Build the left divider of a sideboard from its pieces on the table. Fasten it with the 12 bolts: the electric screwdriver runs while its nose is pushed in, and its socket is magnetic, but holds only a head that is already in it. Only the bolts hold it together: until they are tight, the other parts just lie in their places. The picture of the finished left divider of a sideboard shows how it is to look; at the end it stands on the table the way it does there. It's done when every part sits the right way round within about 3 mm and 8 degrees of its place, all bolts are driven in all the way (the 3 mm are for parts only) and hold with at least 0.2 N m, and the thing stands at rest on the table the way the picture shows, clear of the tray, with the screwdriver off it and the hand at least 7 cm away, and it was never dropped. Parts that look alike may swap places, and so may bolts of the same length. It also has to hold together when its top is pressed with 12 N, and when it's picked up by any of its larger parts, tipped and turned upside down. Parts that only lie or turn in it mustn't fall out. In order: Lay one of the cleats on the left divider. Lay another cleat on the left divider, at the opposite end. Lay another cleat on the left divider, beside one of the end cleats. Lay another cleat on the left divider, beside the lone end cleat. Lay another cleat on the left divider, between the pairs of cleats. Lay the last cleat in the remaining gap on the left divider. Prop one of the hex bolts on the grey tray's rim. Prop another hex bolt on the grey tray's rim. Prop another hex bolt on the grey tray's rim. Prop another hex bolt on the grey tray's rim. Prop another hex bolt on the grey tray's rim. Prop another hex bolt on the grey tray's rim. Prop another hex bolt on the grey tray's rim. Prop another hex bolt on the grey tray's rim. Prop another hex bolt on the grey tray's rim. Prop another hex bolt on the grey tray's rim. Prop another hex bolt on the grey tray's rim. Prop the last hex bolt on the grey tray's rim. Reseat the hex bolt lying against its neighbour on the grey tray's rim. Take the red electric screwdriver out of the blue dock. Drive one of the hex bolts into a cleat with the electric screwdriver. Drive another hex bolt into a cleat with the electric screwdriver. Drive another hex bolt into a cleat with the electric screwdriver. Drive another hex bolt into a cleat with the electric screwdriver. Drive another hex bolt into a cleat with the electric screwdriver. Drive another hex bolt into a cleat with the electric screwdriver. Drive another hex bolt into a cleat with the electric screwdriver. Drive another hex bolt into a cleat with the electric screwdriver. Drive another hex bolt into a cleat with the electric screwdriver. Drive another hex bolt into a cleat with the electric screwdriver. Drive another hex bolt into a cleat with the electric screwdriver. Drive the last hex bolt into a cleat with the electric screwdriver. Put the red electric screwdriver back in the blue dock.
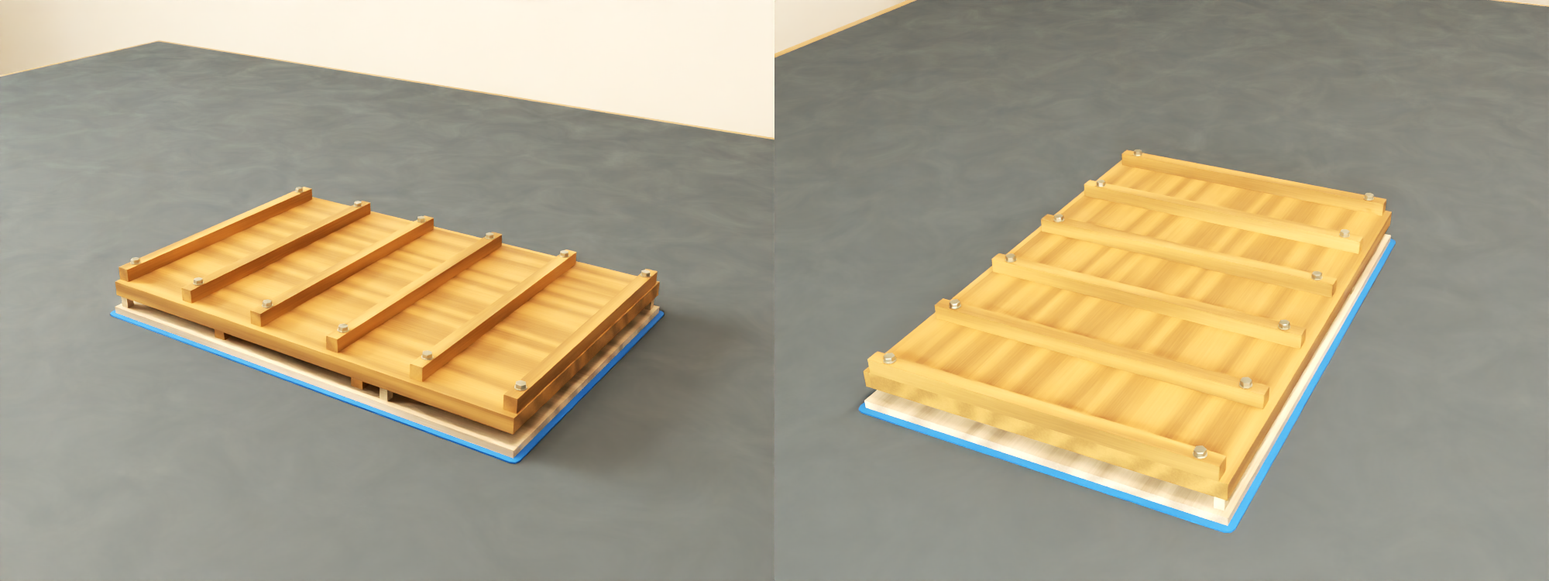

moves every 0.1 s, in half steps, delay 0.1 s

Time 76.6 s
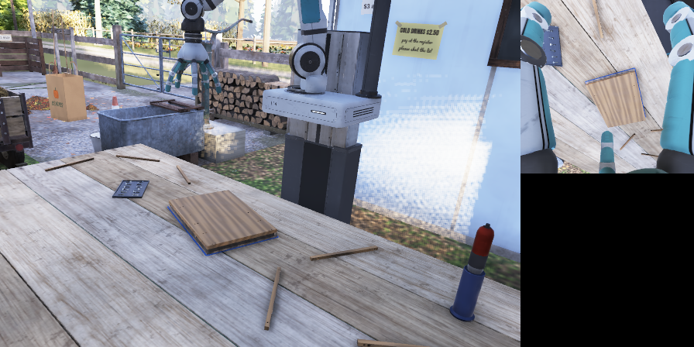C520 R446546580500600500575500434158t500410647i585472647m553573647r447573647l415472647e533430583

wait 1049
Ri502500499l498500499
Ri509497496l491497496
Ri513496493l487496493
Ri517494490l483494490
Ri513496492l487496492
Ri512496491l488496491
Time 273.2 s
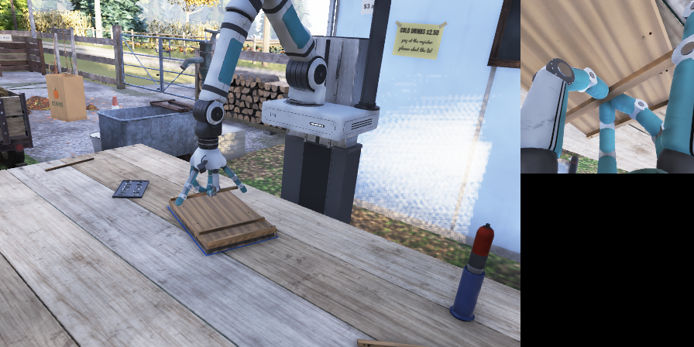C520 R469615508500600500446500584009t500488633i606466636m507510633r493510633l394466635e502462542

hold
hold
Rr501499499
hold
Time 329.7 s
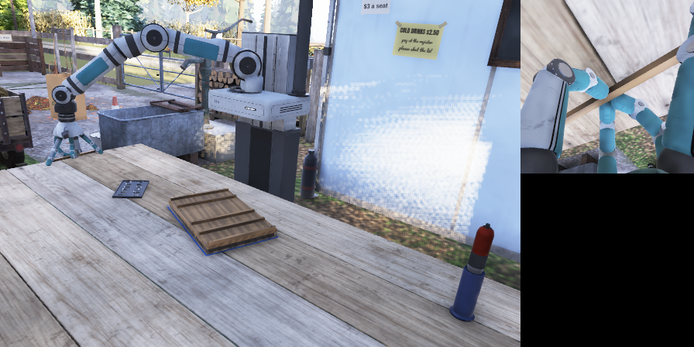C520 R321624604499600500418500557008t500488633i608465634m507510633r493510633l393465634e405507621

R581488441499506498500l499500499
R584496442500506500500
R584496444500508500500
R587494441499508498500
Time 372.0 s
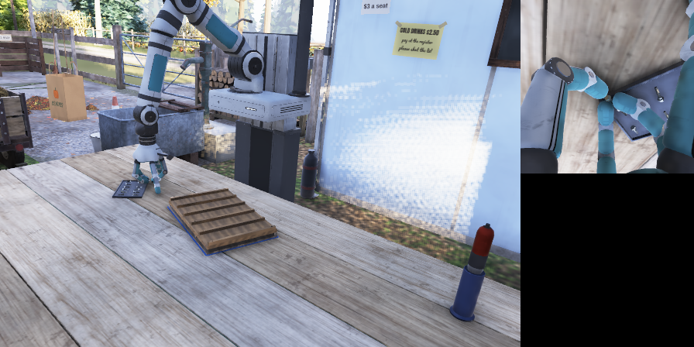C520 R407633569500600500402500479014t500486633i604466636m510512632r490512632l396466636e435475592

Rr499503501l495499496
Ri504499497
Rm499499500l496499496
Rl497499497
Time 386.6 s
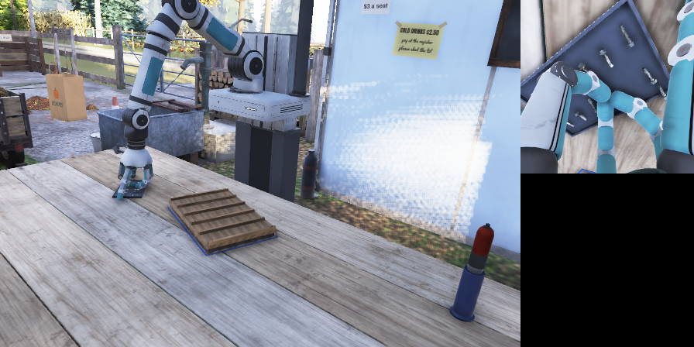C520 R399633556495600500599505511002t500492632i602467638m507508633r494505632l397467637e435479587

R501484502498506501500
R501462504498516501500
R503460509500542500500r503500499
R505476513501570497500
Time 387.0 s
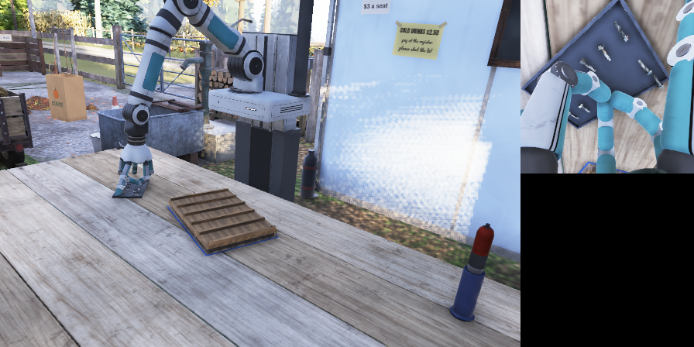C520 R399628556495600499600505501002t500492631i602466638m507508633r493506633l398467638e437476588

R505492513499586498500
R505498515499592498500
R508500516499594498500
R508500516499594498500r503500498
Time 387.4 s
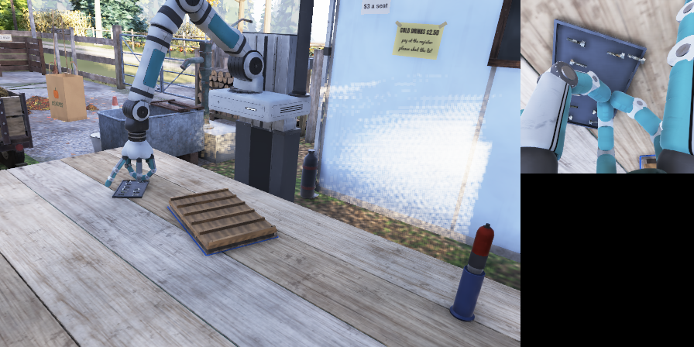C520 R401626559497600502580503440002t500492631i602466638m507508633r494505633l398467638e438474590

R507500514500592500500
R507500514500592500500
R507500514497594499500
R506498517497594499500
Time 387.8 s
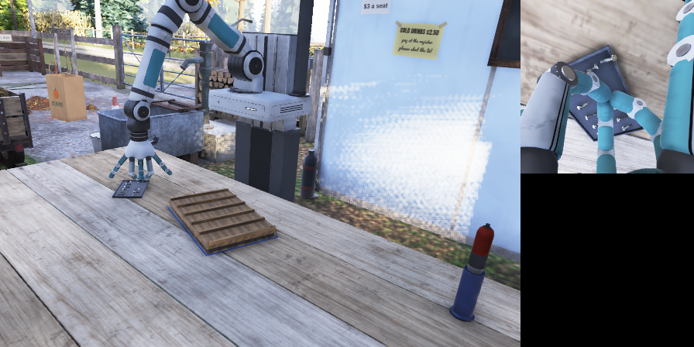C520 R402627562499600503521503402002t500492631i602466638m507508633r493506633l398467638e437473591

R506498517498592501500m497499498
R506500517498592501500
R508500516498594501500
R508500516500594500500
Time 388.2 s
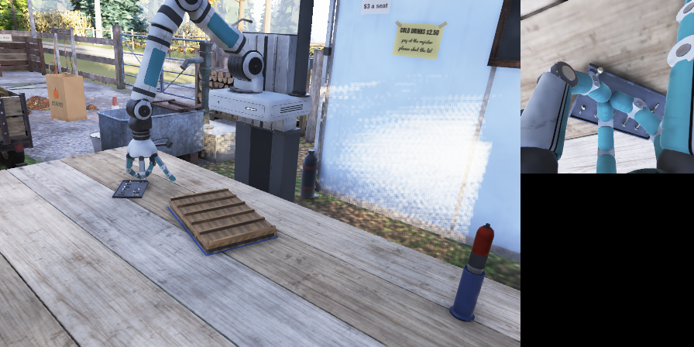C520 R404627565501600501452501412002t500492631i602466638m507508633r493506633l398467638e437472593

R508500516500592500500
R507500514499592503500
R507500514499584503500
R505498513498568501500
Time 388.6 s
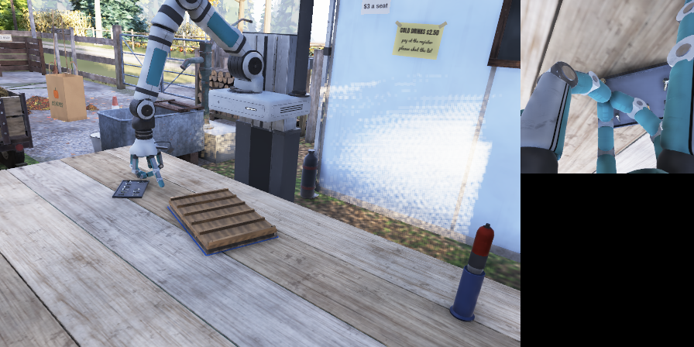C520 R405627568500600500407500464002t500492631i602466638m507508633r493506633l398467638e437471594

R503498508500544500500
R501498504500518500500
Rr504500498
R501498502500500500500
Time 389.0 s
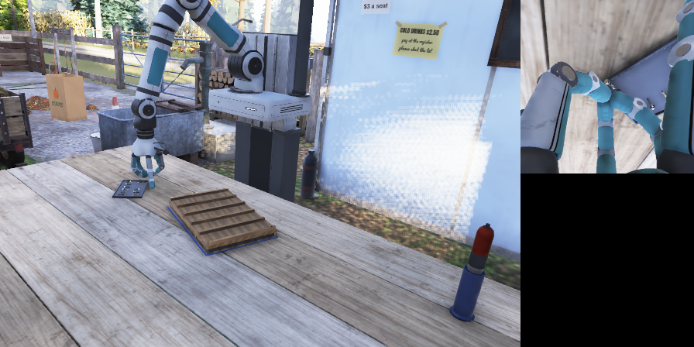C520 R405627570500600500400500491002t500492631i602466638m507508633r493506633l398467638e437471595

hold
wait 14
R502502495
R510510480
R512514475
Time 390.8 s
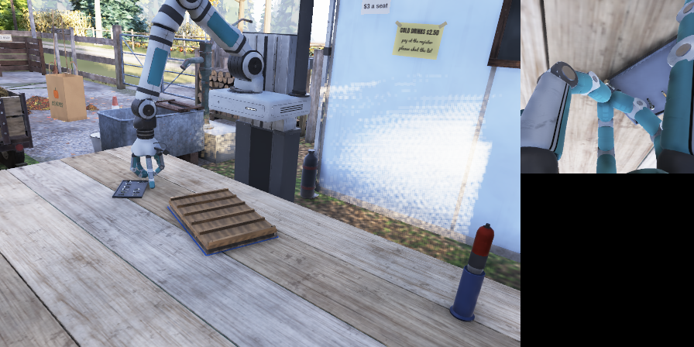C520 R406627569500600500400500490002t500492631i602466638m507508633r493506633l398467638e437471594

R509516482
R504514492
R502508499
R501504502t500500501
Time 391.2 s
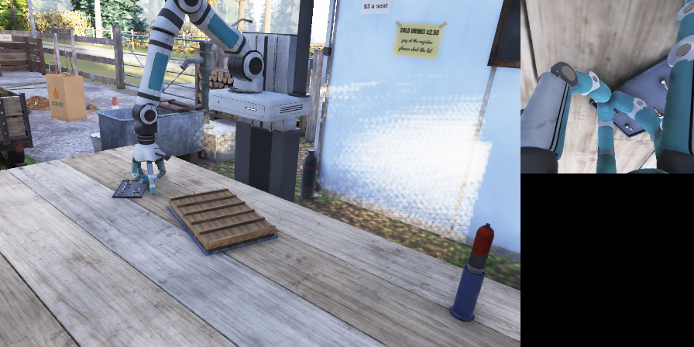C520 R408631565500600500400500490002t500492631i602466638m507508633r493506633l398467638e437474591

R501504502
R501504502
hold
hold
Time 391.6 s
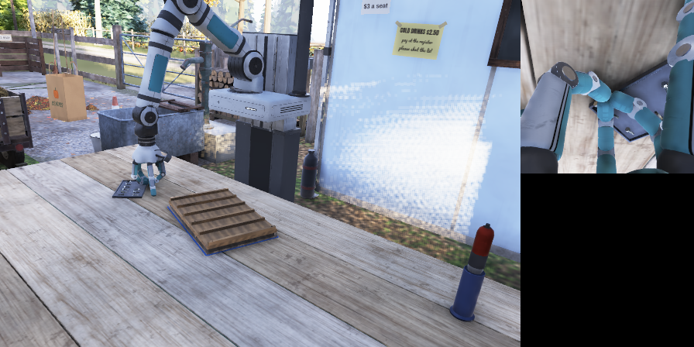C520 R408632565500600500400500490002t500492632i602466638m507508633r493506632l398467638e436475590

hold
Rt500500499
hold
Ri503499498m498499499r503500499
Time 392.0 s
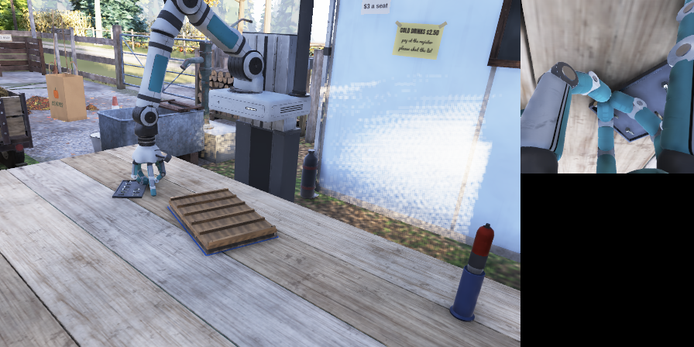C520 R408632565500600500400500490002t500492632i602466638m507508633r493506632l398467638e436475590

Rt500500501i501500499m499500500r501500500
Ri501500500m500501500r500501500
Rt500499501m501501500r499501500
hold
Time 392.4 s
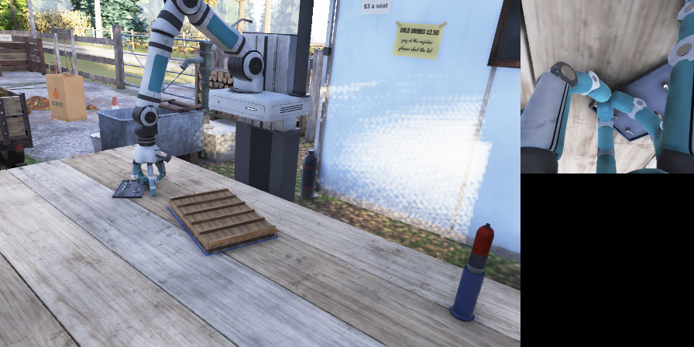C520 R408632565500600500400500490002t500492632i602467638m507508633r493506633l398467638e436475590

Rt500498500i500499500m501502500r499502500
Rt500496500i498500502m503504500r498503500
Rt500493500i504499497m504507500r496507500l496499497
Rt500493500i507498494m503505500r497506500l493497494
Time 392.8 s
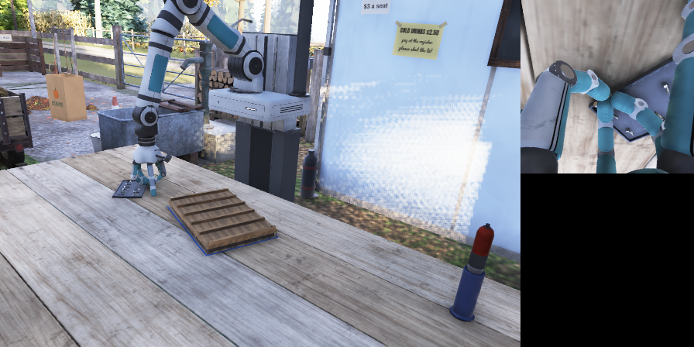C520 R408632565500600500400500490006t500490632i602466638m508510633r492507632l398467638e436475590

Rm501502500l491497493
Ri507498494l493497494
Ri505499495r500501500l495498496
hold
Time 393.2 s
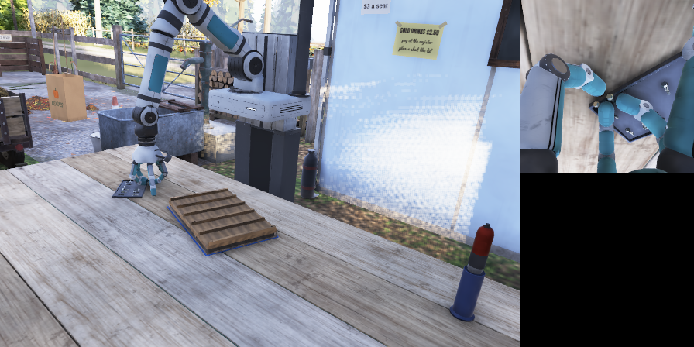C520 R408632565500600500400500490018t500483632i609464633m511514632r489513632l390464631e436475590

Ri502499498l498500498
hold
Rl499500499
hold
hold
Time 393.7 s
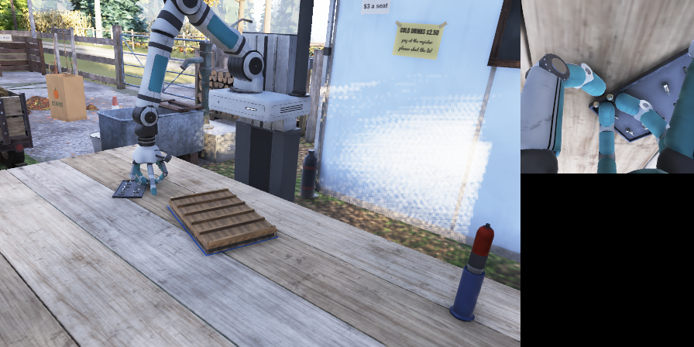C520 R408632565500600500400500490018t500483632i612463629m510514632r489513632l387463629e436475590

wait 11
Rt500499500m500501500r500501500
R501484502
R501462502
R497450499500484500500
R492454496499458498500
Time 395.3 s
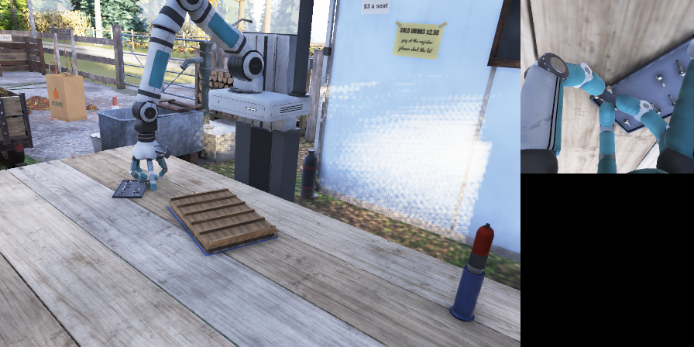C520 R408627565500600500401500489020t500482632i612463629m510515632r490514632l387463629e438472592

R485472494501434497500
R482490491501418497500
R482500491501410497500
R482502491501408497500
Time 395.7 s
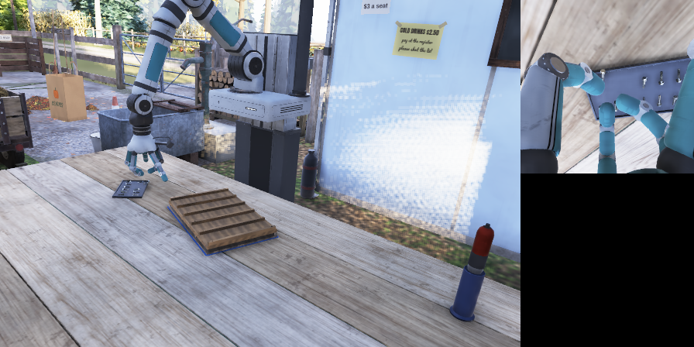C520 R404622563501600501420501440020t500482632i612463629m510515632r490514632l387463629e440469594

R484502491504408499500
R483500489502408499500
R484500491502408499500
R484502491503410501500
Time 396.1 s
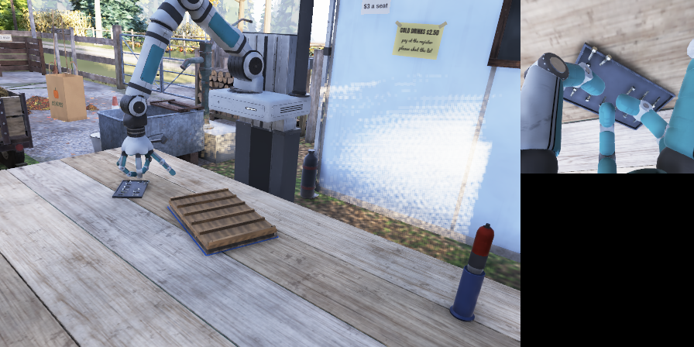C520 R401623560501600503478504403020t500482632i612463629m510515632r490514632l387463629e438472592

R484502491503410501500
R482502491503408501500
R482502491503408501500
R484502491503408501500
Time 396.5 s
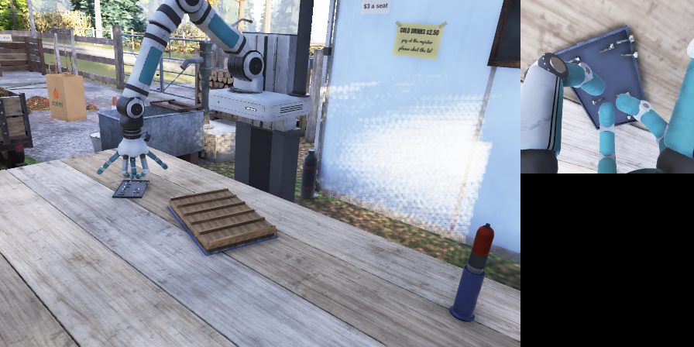C520 R397624558498600505538505408020t500482632i612463629m510515632r490514632l387463629e438474590

R487502492503408503500
R485502493501408504500
R483500493501408504500
R482500491501410502500
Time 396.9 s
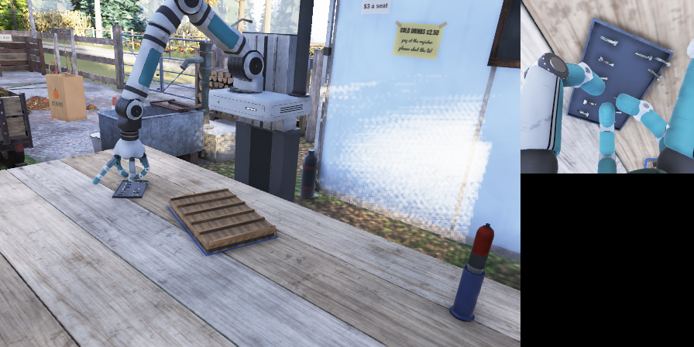C520 R394625556493600504589508454020t500482632i612463629m510515632r490514632l387463629e437475589

R485500493499420503500
R488502496499436503500
R493500498499458503500
hold
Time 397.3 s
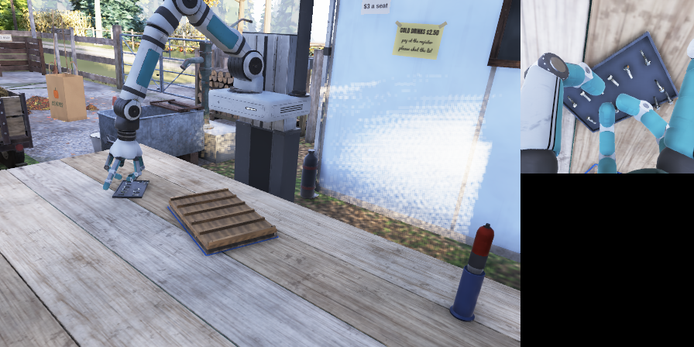C520 R390625554490599498598510516020t500482632i612463629m510515632r490514632l387463629e436476590

hold
R500498500500500500500
hold
hold
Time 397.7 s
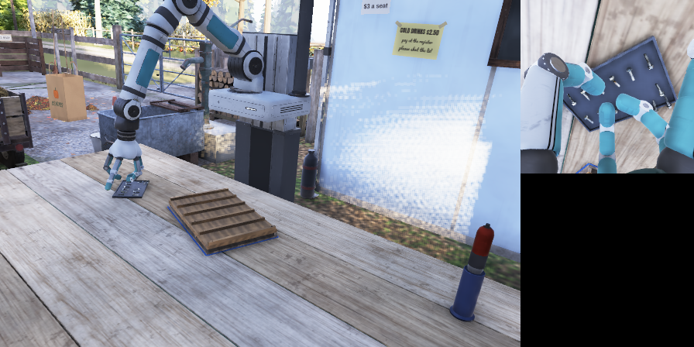C520 R390625554490599498597510520020t500482632i612463629m510515632r490514632l387463629e436476590

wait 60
R499502509
R496512525
R493520536
R494524532
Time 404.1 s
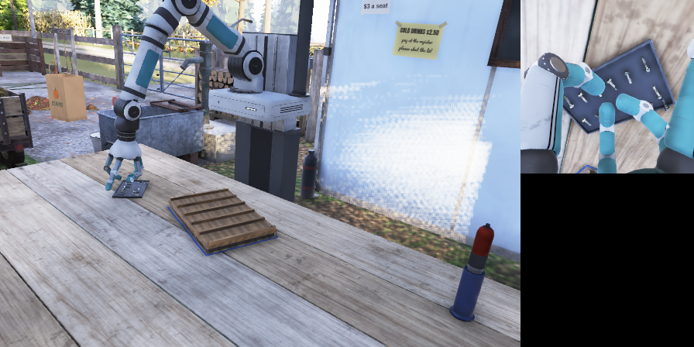C520 R389626556490599498597510520020t500482632i612463629m510515632r489514632l387463629e435476591

R497522522
R498516511
R499512504
R501508502
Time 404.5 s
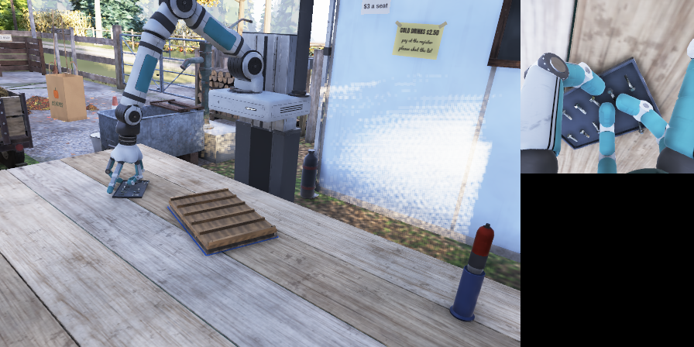C520 R388631560490599498597510520020t500482632i612463629m510515632r490514632l387463629e432479591

R503504501
R503504501
R501504502
hold
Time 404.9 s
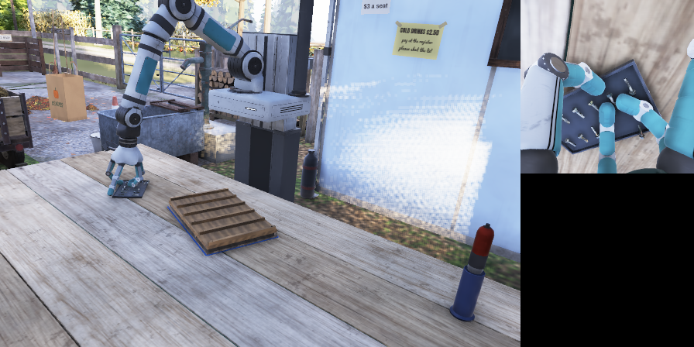C520 R388633560490599498597510520019t500482632i612463629m510515632r489514632l387463629e431480591

hold
Rt500499501r500501501
Rm501500501
Rt500499502
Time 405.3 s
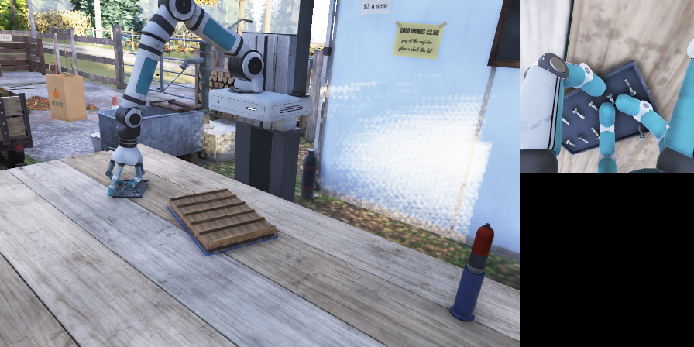C520 R388633560490599498597510520019t500483632i612463629m510514632r490514632l387463629e431480591

hold
R501500502
R501498502
Rt500498502
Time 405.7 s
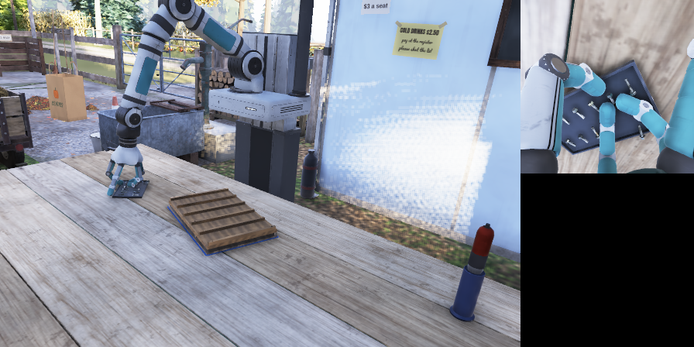C520 R388633560490599498597511520019t500483632i612463629m511514632r490514632l387463629e431480591

hold
hold
hold
hold
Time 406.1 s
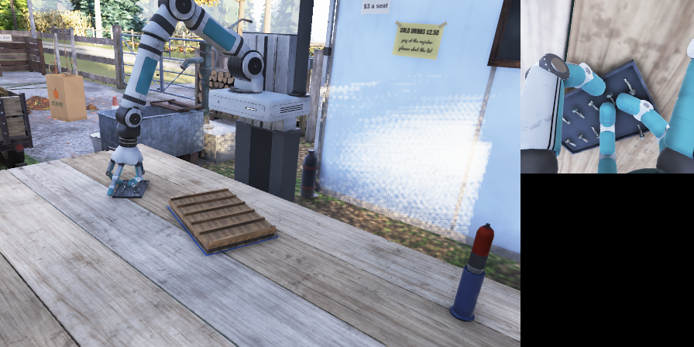C520 R388633560490599498597510520020t500483633i612463629m511514633r490515633l387463629e431480591

Rt500500501m499499500r501499500
Rt500504500m497496500r503496500
Rt500505500
Rt500505500m497496500r503495500
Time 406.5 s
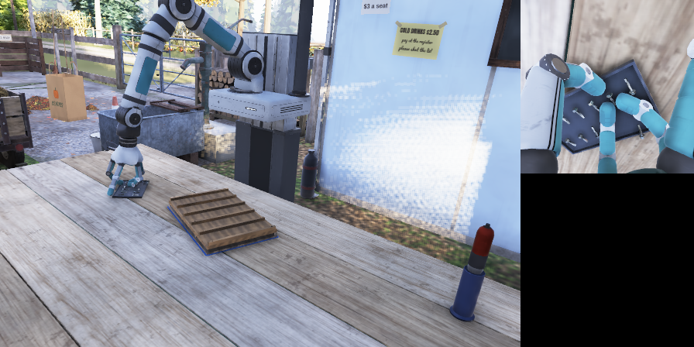C520 R388633560490599498597510520018t500483633i612463629m510513633r490514633l387463629e431480591

R501494502t500505500m497496500r503495500
R501498502t500505500m497496500r503496500
Rt500505500m496496500r503495500
Rt500505500m496495500r501500499
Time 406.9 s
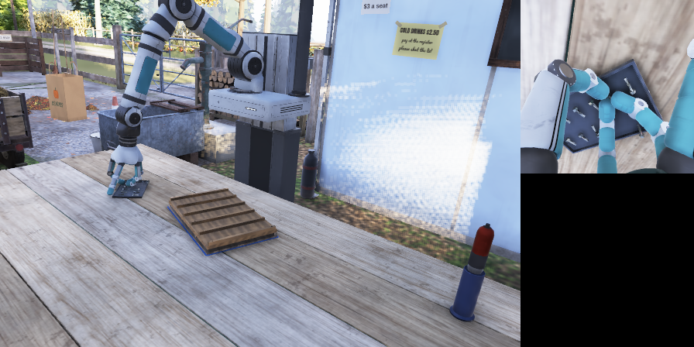C520 R388633561490599498597510520005t500490633i612463629m507509633r493508633l387463629e431480591

Rt500500499m495495501
R503494501500504500500t500502498i499501501m497499498r503499498l501500501
R504472501500512500500i495502504m498501497r504497497l505502505
R507456502500526500500t500502499i494502505m499501497l506502505
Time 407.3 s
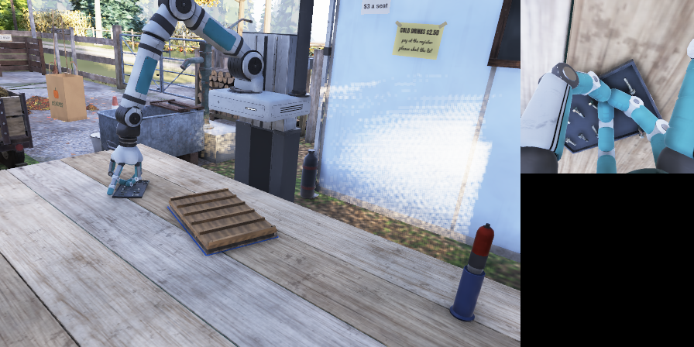C520 R388633561490599498598510519001t500492633i612463629m505504634r492508634l387463629e432479591

R512466504499552498500i494502505
R515482506499574496500m497500498r503496498
R515494506501586496500i496502503l505501503
R515498506499592498500i496502503l505501504
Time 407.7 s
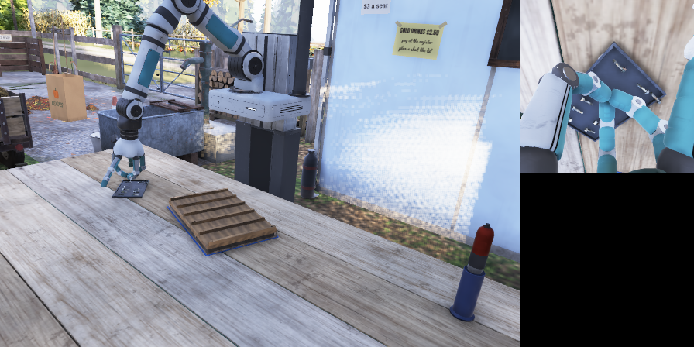C520 R391626561491600501598509482001t500493632i606465635m507505633r494508634l393466634e435474592

R516498505499592498500r503497498
R519496506497592497500r503498498
R519498506497592497500
R517500507497592499500i499500501
